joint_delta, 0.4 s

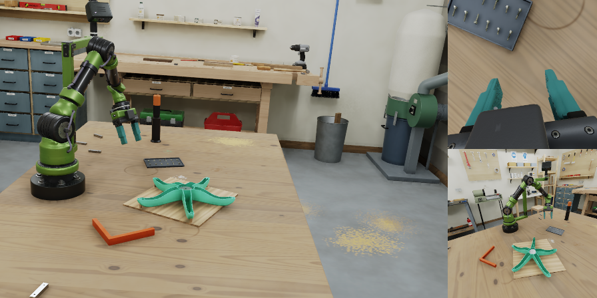R joints -59 36 27 98 -63 82 119, 160 381 76, 34 -26 -91, -62 -79 0, 62. Camera 527 -1404 626, 1 95 -30, 100 2 7

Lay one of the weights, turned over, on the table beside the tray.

R461615576354433744654500
